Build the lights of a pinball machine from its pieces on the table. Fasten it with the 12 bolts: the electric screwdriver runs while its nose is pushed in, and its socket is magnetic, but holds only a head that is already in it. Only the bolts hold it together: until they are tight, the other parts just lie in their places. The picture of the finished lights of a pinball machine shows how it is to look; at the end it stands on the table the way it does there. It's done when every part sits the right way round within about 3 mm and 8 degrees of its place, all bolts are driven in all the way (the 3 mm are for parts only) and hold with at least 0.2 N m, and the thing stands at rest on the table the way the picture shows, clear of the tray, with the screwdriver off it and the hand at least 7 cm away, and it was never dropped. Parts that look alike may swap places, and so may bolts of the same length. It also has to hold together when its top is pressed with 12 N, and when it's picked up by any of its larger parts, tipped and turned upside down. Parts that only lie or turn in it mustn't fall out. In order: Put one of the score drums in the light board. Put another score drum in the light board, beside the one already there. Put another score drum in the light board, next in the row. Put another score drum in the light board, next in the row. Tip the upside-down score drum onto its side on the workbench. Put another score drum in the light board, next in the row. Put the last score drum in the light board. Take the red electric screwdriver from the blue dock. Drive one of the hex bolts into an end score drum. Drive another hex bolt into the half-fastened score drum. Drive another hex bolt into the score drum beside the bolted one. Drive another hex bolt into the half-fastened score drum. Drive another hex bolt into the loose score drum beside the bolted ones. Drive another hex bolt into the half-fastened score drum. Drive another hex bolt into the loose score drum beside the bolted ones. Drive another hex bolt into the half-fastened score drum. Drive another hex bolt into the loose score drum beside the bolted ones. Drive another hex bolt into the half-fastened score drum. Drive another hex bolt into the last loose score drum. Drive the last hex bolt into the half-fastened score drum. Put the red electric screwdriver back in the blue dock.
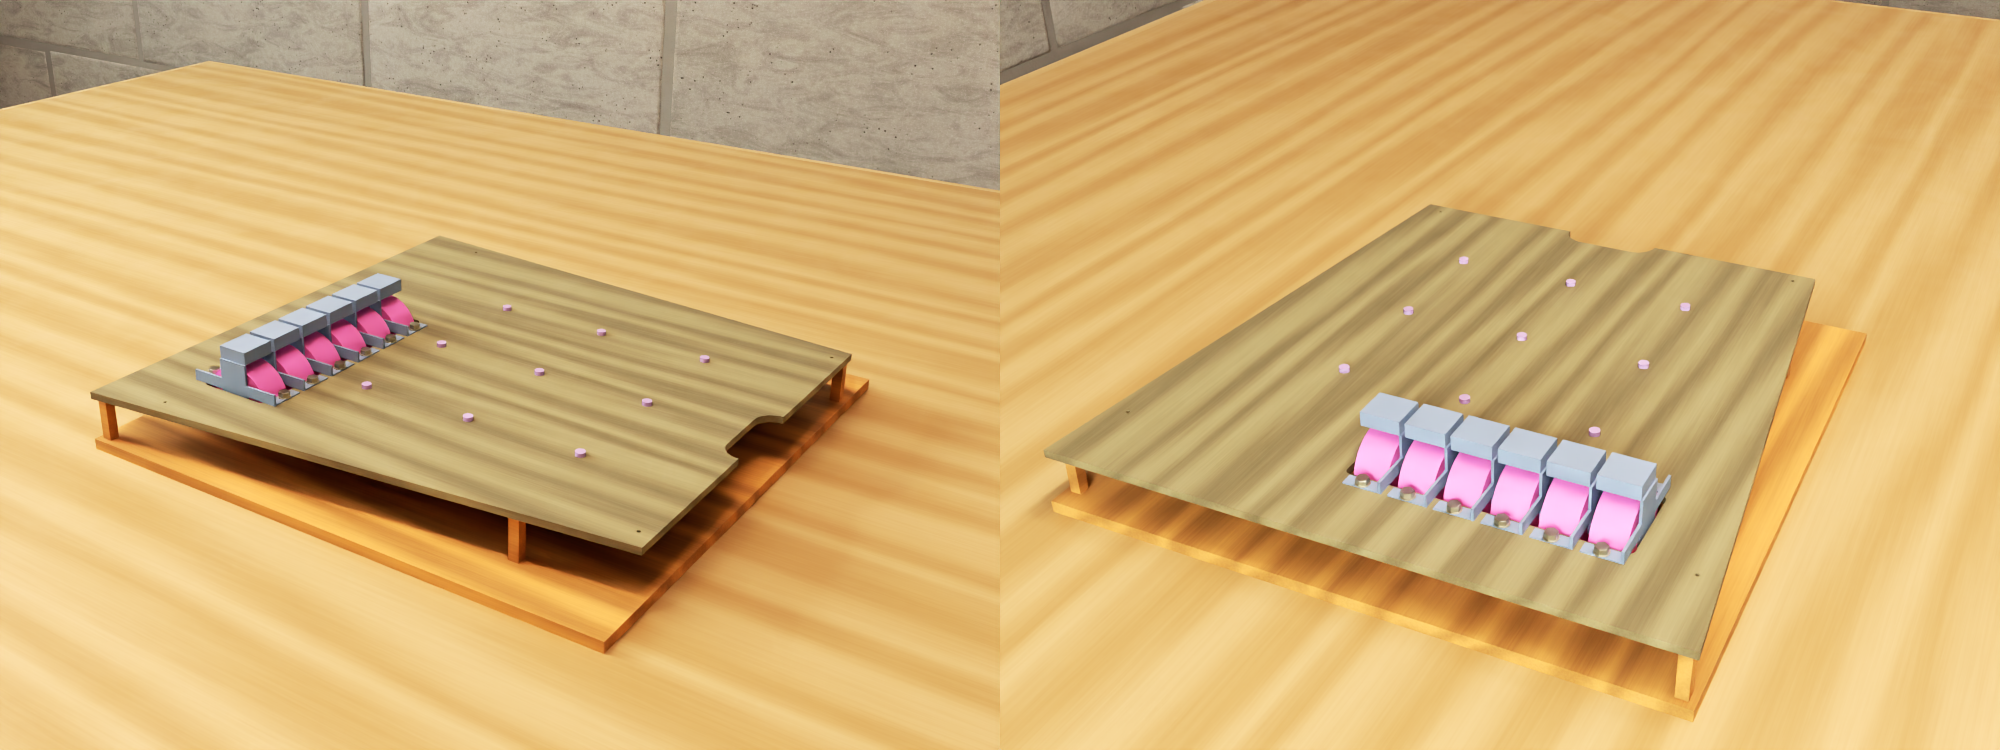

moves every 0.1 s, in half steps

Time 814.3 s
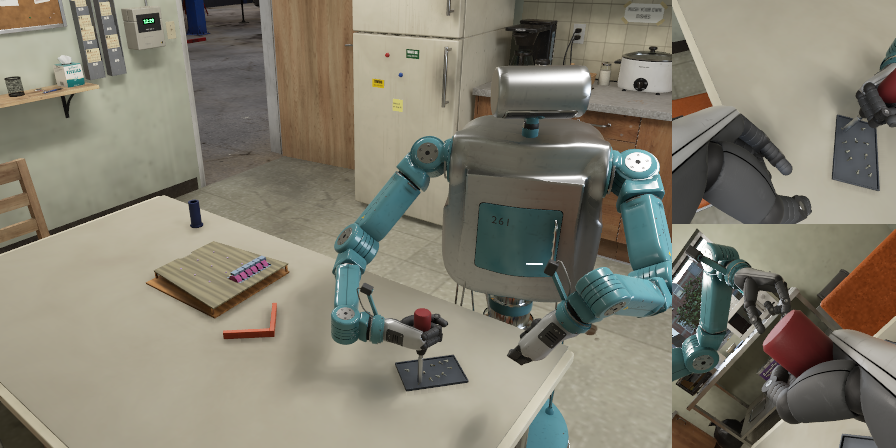C525 R555691517590502543543508410000t534565602i520539567m505538566e508677588 L586682485490568573566450556014t515474624i515432625m507456574e661662505

hold
hold
Rt500503499
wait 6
Rt499503497
hold
hold
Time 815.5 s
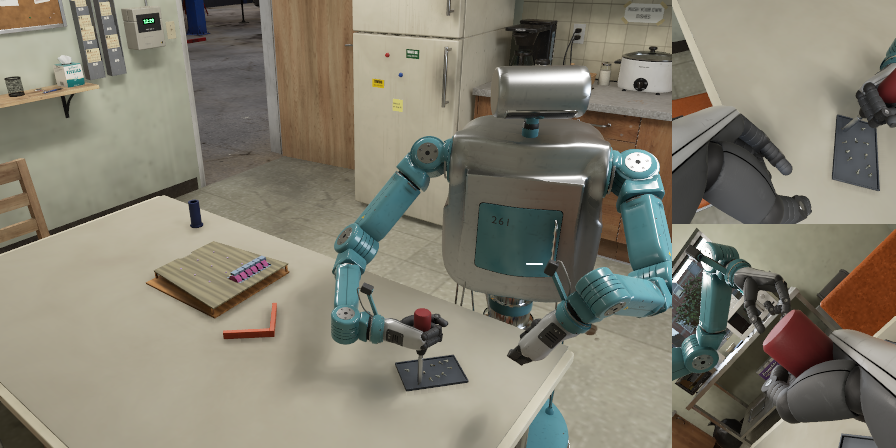C525 R555691517590502543543508410000t535566601i520539567m505538566e508677588 L586682485490568573566450556014t515474624i515432625m507456574e661662505

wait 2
R492500499
R479502497
R475502496
R481502495
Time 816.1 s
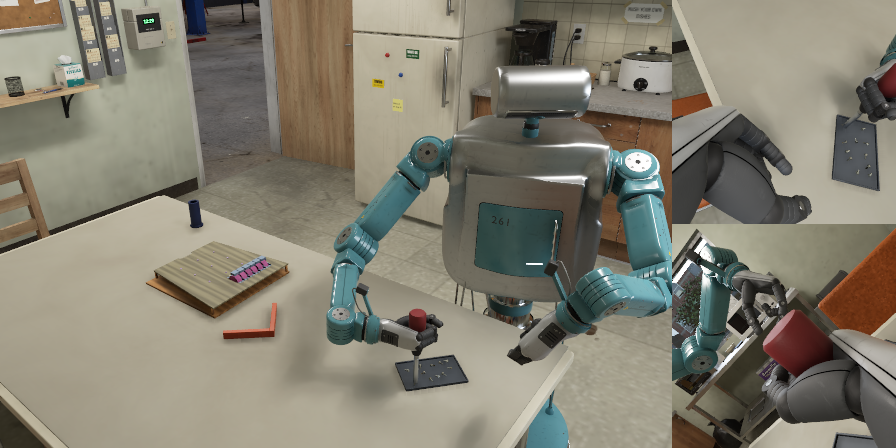C525 R552691517590502543543508410000t535566601i520539567m505538566e508676587 L586682485490568573566450556014t515474624i515432625m507456574e661662505

R488502492t499502499i502508490
R492500489
R494500491m500509492
hold
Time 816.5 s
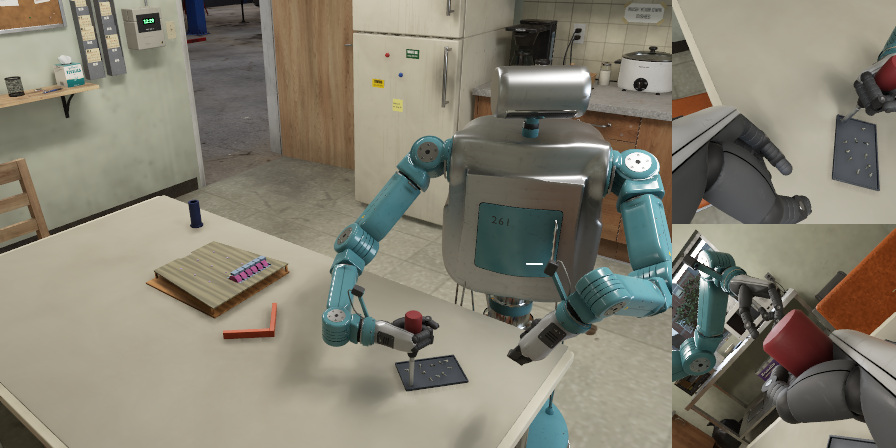C525 R550691515590502543543508410000t535565602i521539567m505538566e508676584 L586682485490568573566450556014t515474624i515432625m507456574e661662505

hold
Rm500508492
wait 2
Ri501508490m500509492
hold
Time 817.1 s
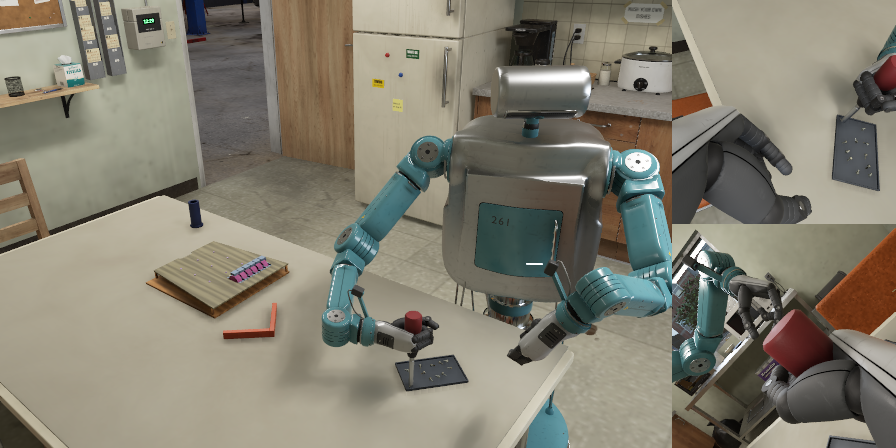C525 R550691515590502543543508410000t535565602i520539567m505538565e508676584 L586682485490568573566450556014t515474624i515432625m507456574e661662505

hold
Rm500508493
hold
Rm500509492
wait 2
Rm501508493
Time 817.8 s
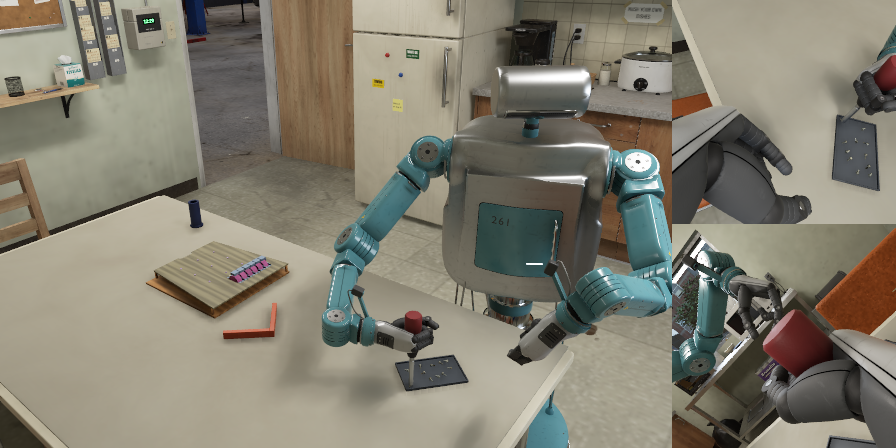C525 R550691515590502543543508410000t535565602i520539567m505538566e508676584 L586682485490568573566450556014t515474624i515432625m507456574e661662505

hold
Ri501509490
hold
Rm500508492
hold
hold
hold
Rm499508492
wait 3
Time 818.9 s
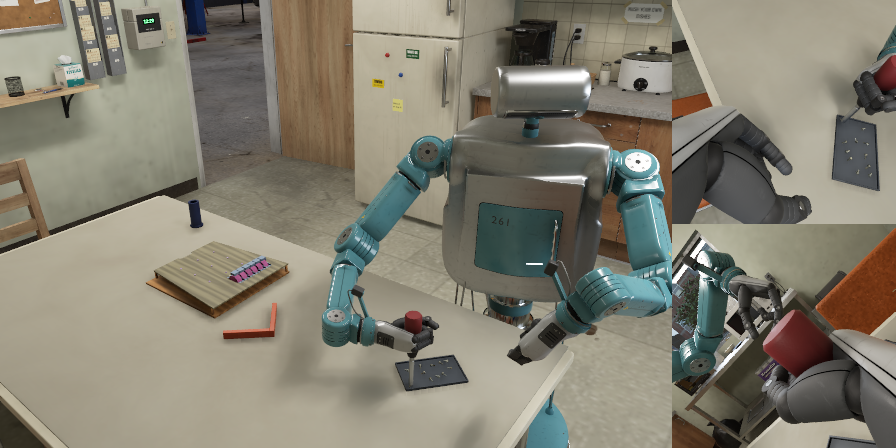C525 R550691515590502543543508410000t535565602i520539567m506538566e508676584 L586682485490568573566450556014t515474624i515432625m507456574e661662505

hold
hold
hold
hold
hold
Rm501508493
hold
Rm500509492
Rm500509492
hold
Rt500502499m500508493
hold
hold
Rm500509492
hold
Rm500508492
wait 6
Rt499503498
hold
hold
hold
hold
Rm500508493
hold
Rm500509492
hold
R498500498m500508493
R495502497
R495502493
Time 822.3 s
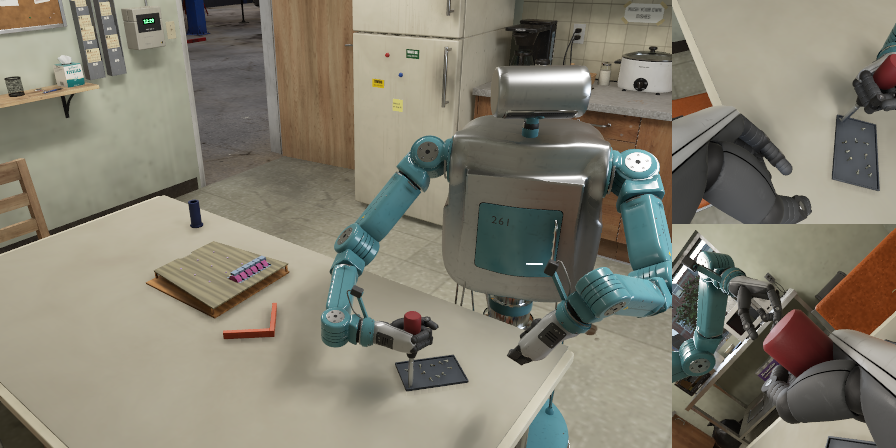C525 R549691514590502543543508410000t535565602i520539567m505539566e508675584 L586681485490568573566450556014t515474624i515432625m507456574e661662505

R494502491
R492502491
R495500495
R498500498m500508492
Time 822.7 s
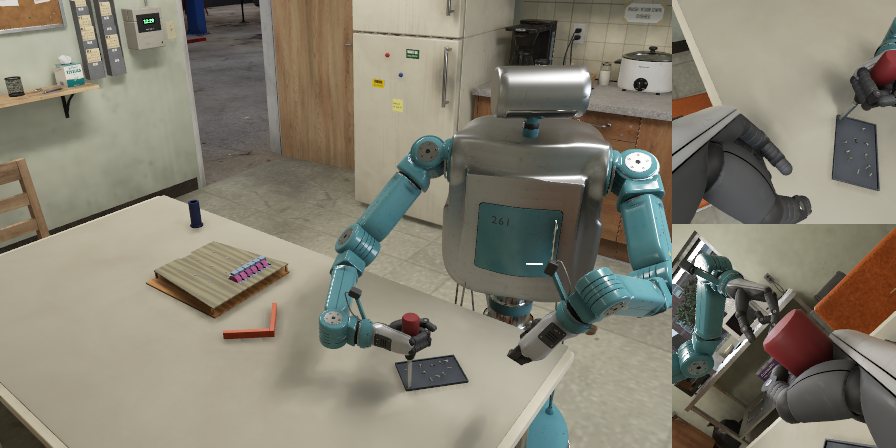C525 R548691513590502543543508410000t535565602i520539567m505539566e509675582 L586682485490568573566450556014t515474624i515432625m507456574e661662505

R500500502
R503500504
R503500504
R503498504
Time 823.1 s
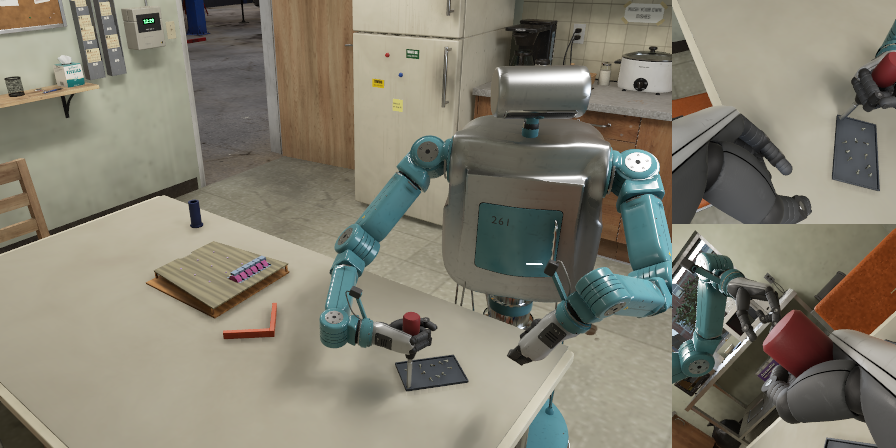C525 R549691514590502543543508410000t535565602i520539567m505538566e508675583 L586682485490568573566450556014t515474624i515432625m507456574e661662505

R500494502
R500490502498500500500
R508494511489498508500
R518504523480498516500
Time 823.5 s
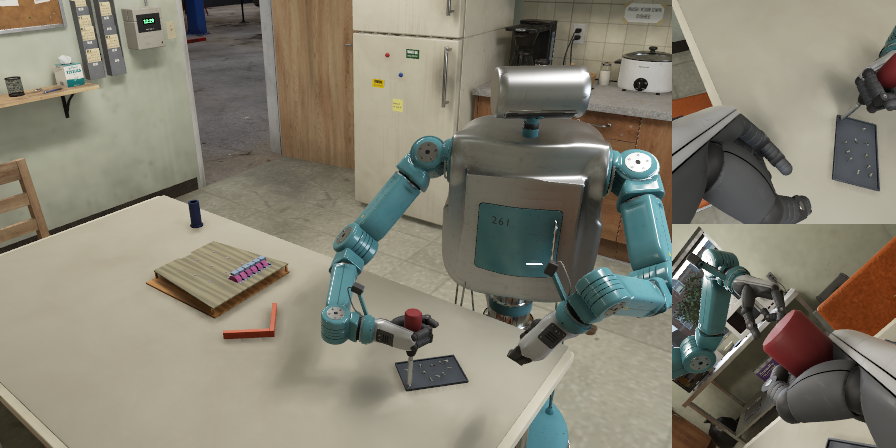C525 R550690516590507544544505410000t535565602i520539567m505538566e508675584 L586682485490568573566450556014t515474624i515432625m507456574e661662505

R522512533475496520500
R522518535471496523500
R524524532471496523500e484498537
R524526532471494523500
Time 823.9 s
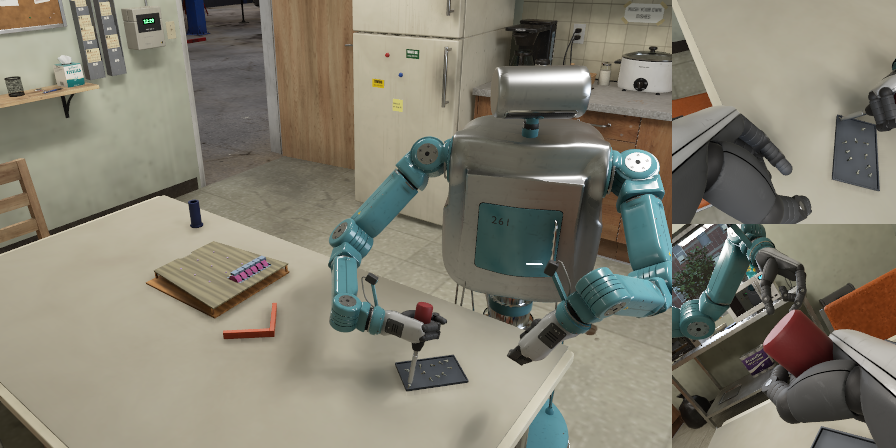C525 R555696523585530543546495412000t535565602i520539567m505538566e505676593 L586682485490568573566450556014t515474624i515432625m507456574e661662505

R520528533471494523500
R518530532469496523500
R515534530470496525500
R515536528472496525500
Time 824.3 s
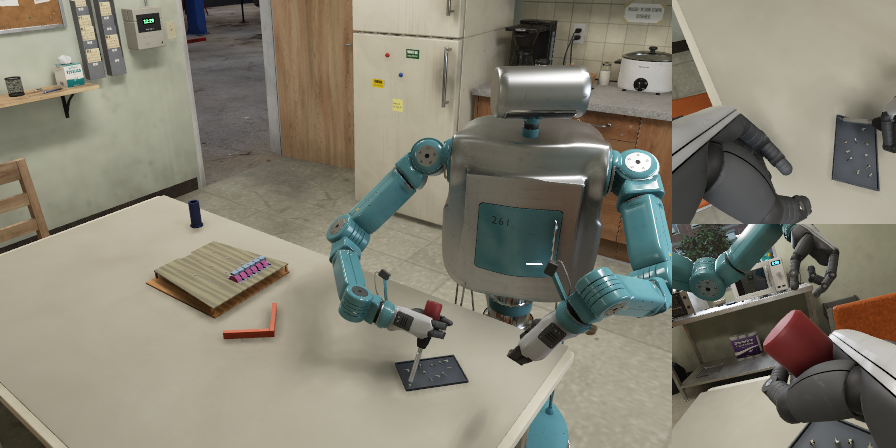C525 R559704529576553537551485416000t535565602i520539567m505538566e503676600 L586682485490568573566450556014t515474624i515432625m507456574e661662505

R514536524471496523500
R512536522471494523500
R510538521471494523500
R507540519469496523500
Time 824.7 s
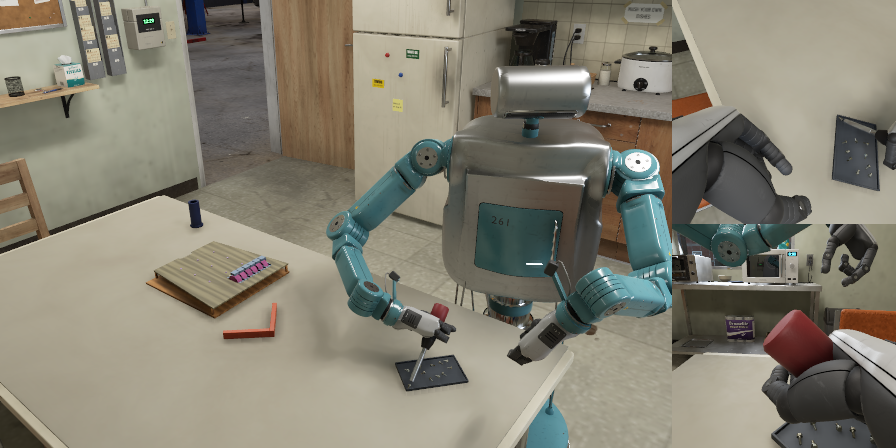C525 R561713533564572526558477422000t535565602i520539567m505538566e503676607 L586682485490568573566450556014t515474624i515432625m507456574e661662505

R505540517470496525500
R505540515473496523500
R504532510479496518500
R501524504486498513500
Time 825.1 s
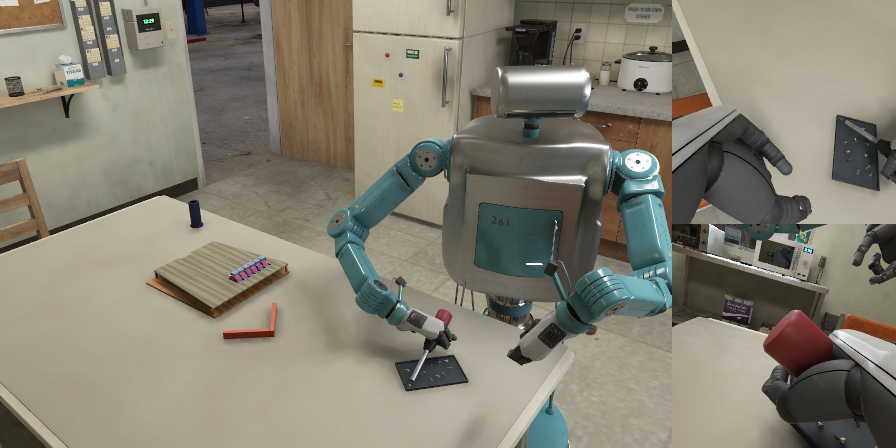C525 R561721535552584514564472428000t535565602i520539567m505538566e503677612 L586682485490568573566450556014t515474624i515432625m507456574e661662505

R498512500
R500506500
hold
hold
hold
hold
hold
Rt499502499
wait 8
Rt499503498
hold
hold
hold
hold
Rm501508492
hold
hold
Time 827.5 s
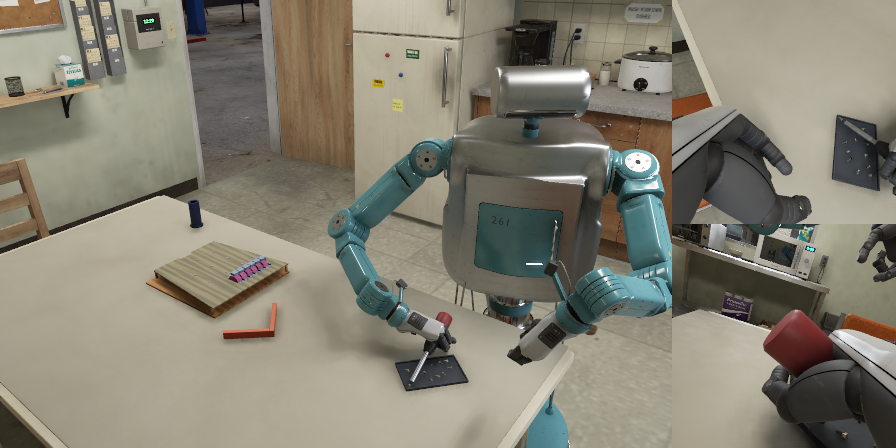C525 R561723535551585513564472428000t534565602i520539567m505538566e503677613 L586682485490568573566450556014t515474624i515432625m507456574e661662505

Rm500508492
hold
hold
hold
hold
hold
hold
hold
hold
hold
hold
hold
hold
Rm499508492
hold
hold
hold
hold
hold
Rm501508492
hold
hold
hold
Rm500509492
hold
Rm500508492
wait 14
Rm500508493
Ri502508491
Rm500509492
hold
Rm500508492
hold
hold
hold
hold
hold
hold
R498500500
R494502501498496500500i501508490
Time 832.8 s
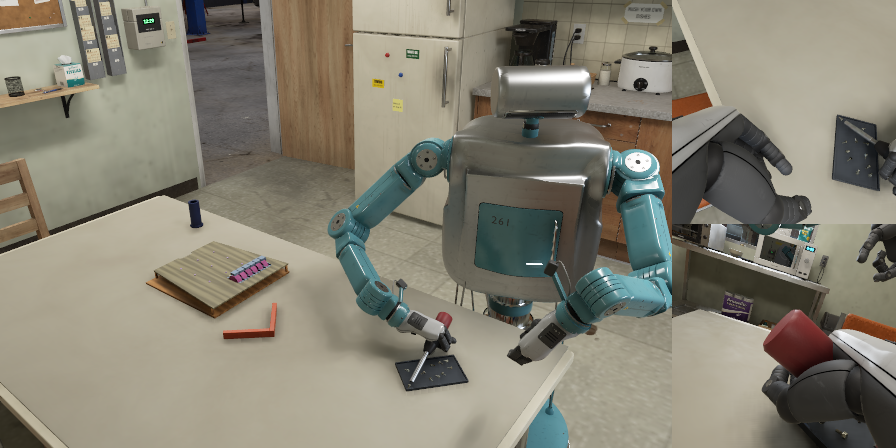C525 R561723535551585513564472428000t535565602i521539567m505538566e503677613 L586682485490568573566450556014t515474624i515432625m507456574e661662505

R492504501498494500500
R494502499500496500500
R496502501500496502500
hold
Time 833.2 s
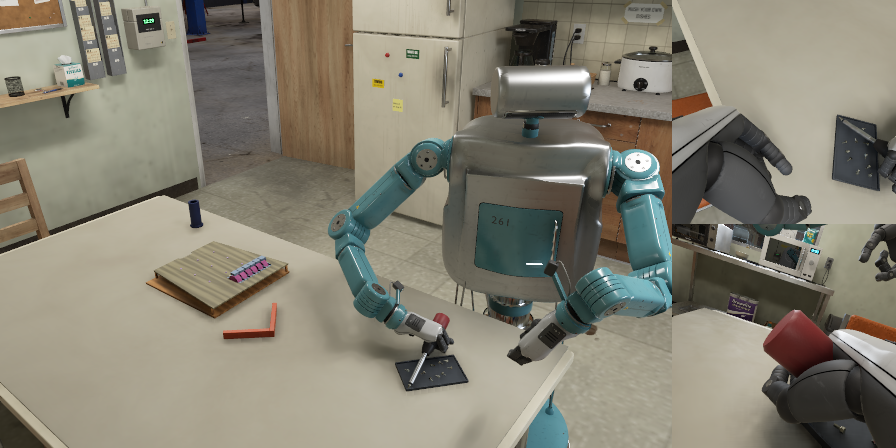C525 R560724536551585514566472431000t535565602i520539567m505538566e504678612 L586682485490568573566450556014t515474624i515432625m507456574e661662505

R498500500
hold
hold
hold
hold
hold
hold
hold
hold
hold
hold
Ri501508490
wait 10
Rm500508493
hold
hold
R497498496t500502497
R495498495
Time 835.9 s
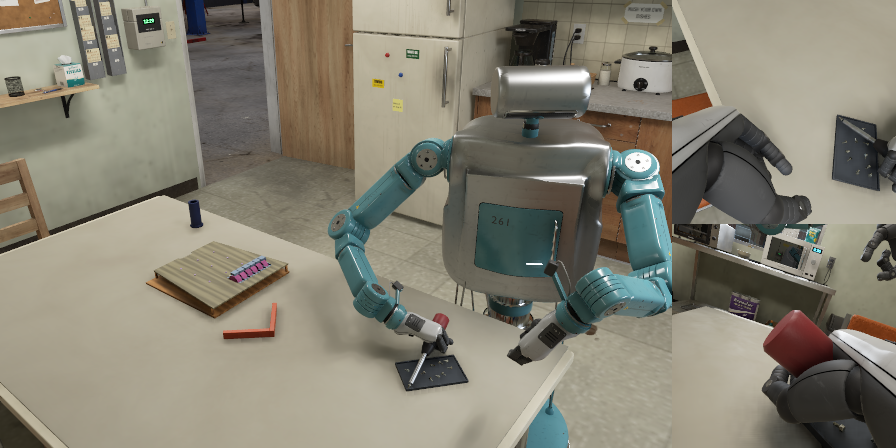C525 R559724536550585514567472431000t535565602i520539567m505539566e503677612 L586682485490568573566450556014t515474624i515432625m507456574e661662505

R497498494
R497496496t499502499
R497496496m500509492
R497498496500500500500
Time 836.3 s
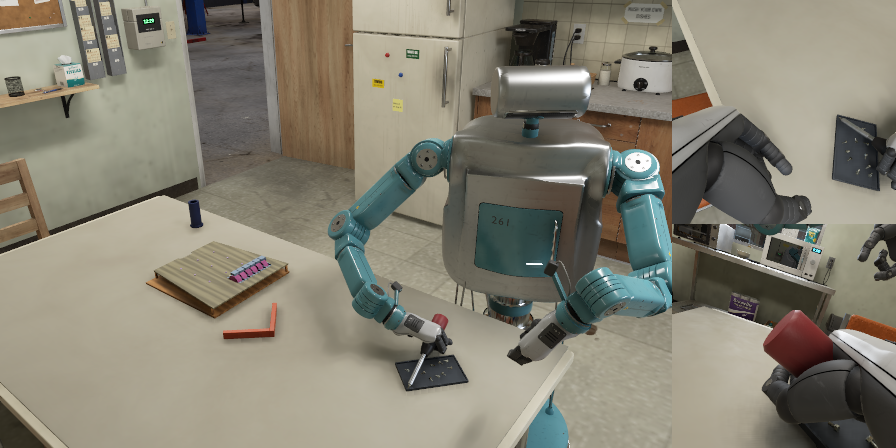C525 R559723535550585514567472431000t535565601i520539567m505539566e503677611 L586682485490568573566450556014t515474624i515432625m507456574e661662505

Rm500508492
R497498496t500502499
Rt500502500
hold
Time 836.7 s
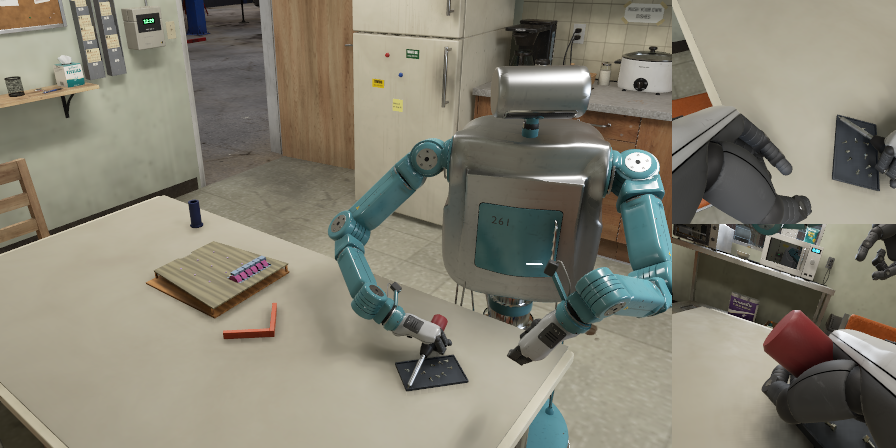C525 R558723534551585515567472431000t535565601i520539567m505538566e504678610 L586682485490568573566450556014t515474624i515432625m507456574e661662505

R500496500
hold
R500496498
hold
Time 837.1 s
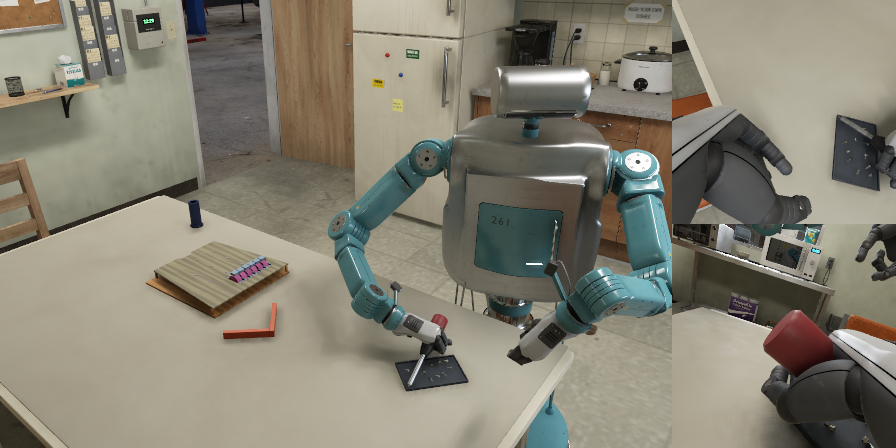C525 R558723534551585515567472431000t535565602i520539567m505538566e504678610 L586682485490568573566450556014t515474624i515432625m507456574e661662505

Rt499503498
R498500500
hold
hold
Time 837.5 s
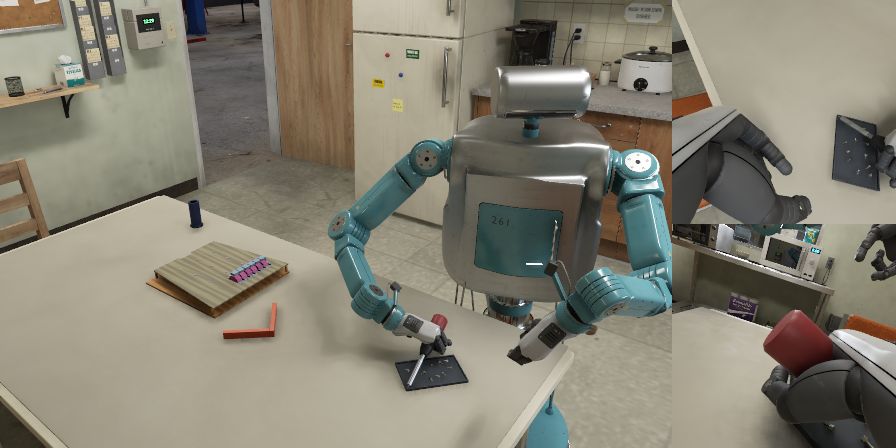C525 R558723534551585515567472431000t535565602i520539567m505538566e504678610 L586682485490568573566450556014t515474624i515432625m507456574e661662505

R500500498
hold
Rm500509492
hold
Rt499503497m500508493
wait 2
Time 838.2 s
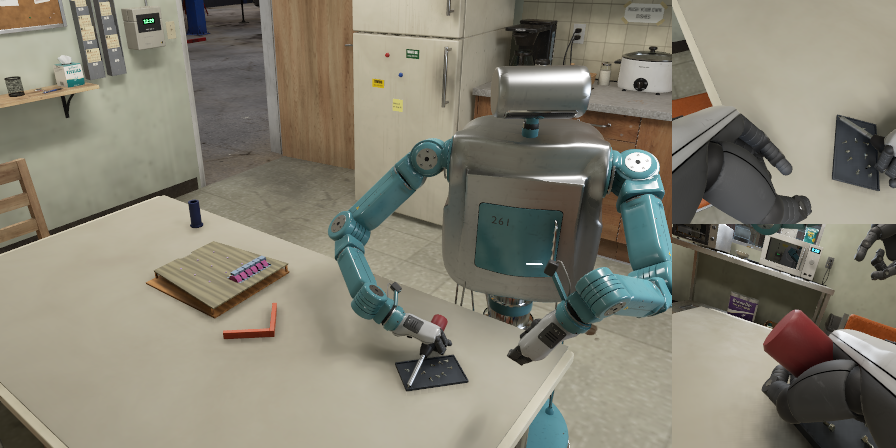C525 R558723534550585514567472431000t535566601i520539567m505539566e504678610 L586682485490568573566450556014t515474624i515432625m507456574e661662505

hold
hold
hold
Rt499502499
hold
hold
hold
Rt499502500
hold
hold
Rm501508492
hold
hold
Rt500503498
Rm500508492
hold
Rt499503497
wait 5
Rt499502499m499508492
hold
hold
hold
hold
Rt499502499
hold
hold
Ri501509491m501508492
hold
hold
Rt500502499
hold
